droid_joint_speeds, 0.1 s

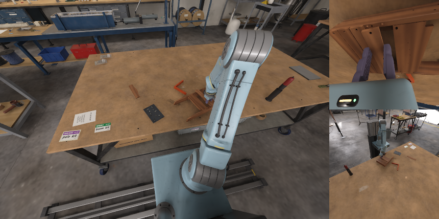R joints 27 33 -1 116 -23 29 -38, 471 -238 79, 5 -16 -99, -29 94 -17, 25. Torso joints 455. Base. Camera 13 170 675, 60 -12 -79, -20 -98 0

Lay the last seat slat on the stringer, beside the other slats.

[0.02, 0.08, -0.01, -0.03, 0.00, -0.06, 0.01, 0.78, 0.000, 0.000, 0.000, 0.00]
